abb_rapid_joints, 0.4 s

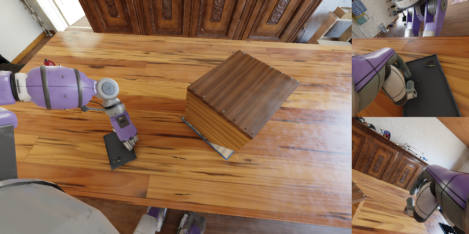R joints 29 60 12 121 49 -52 26, 539 -350 303, 51 12 -85, 86 0 52, 1, tips 18 35 107, 18 59 108, 6 43 74, -10 40 66. L joints 71 72 -84 106 109 -69 -95, 255 274 10, -20 6 -98, 47 88 -5, 1, tips 17 -35 106, 18 -59 108, 6 -44 74, -10 -40 66. Torso joints 432. Base. Head 21 59. Camera 149 24 538, 48 18 -86, 35 -94 0
T_ROB_R: MoveAbsJ [29.2,60.3,12.4,120.9,49.1,-52.2,26.5], vmax, fine, tool0;
T_ROB_R: g_MoveTo 1.3;
T_ROB_R: Set_thumb [17.6,34.9,106.6];
T_ROB_R: Set_index [18.2,59.2,107.8];
T_ROB_R: Set_middle [5.9,43.2,73.9];
T_ROB_R: Set_ring [-10.0,39.9,65.9];
T_ROB_L: MoveAbsJ [71.1,72.3,-84.1,105.6,109.4,-69.2,-94.9], vmax, fine, tool0;
T_ROB_L: g_MoveTo 1.4;
T_ROB_L: Set_thumb [17.3,-34.8,106.4];
T_ROB_L: Set_index [18.4,-58.9,107.8];
T_ROB_L: Set_middle [6.3,-43.5,73.9];
T_ROB_L: Set_ring [-9.9,-40.4,65.8];
Set_torso [432.2];
Set_base [0.0,0.0,0.0];
Set_head [20.7,59.4];

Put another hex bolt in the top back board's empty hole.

T_ROB_R: g_MoveTo 1.5;
T_ROB_R: Set_thumb [17.6,34.6,106.1];
T_ROB_R: Set_index [18.8,59.6,107.8];
T_ROB_R: Set_middle [6.2,43.4,73.7];
T_ROB_R: Set_ring [-10.0,39.8,65.9];
T_ROB_L: MoveAbsJ [69.3,72.4,-84.5,104.5,109.4,-67.2,-96.2], vmax, fine, tool0;
T_ROB_L: g_MoveTo 1.8;
T_ROB_L: Set_thumb [17.3,-34.8,106.5];
T_ROB_L: Set_index [18.5,-59.3,108.1];
T_ROB_L: Set_middle [6.2,-43.6,73.5];
T_ROB_L: Set_ring [-9.9,-40.4,65.9];
Set_base [-0.1,0.0,0.0];
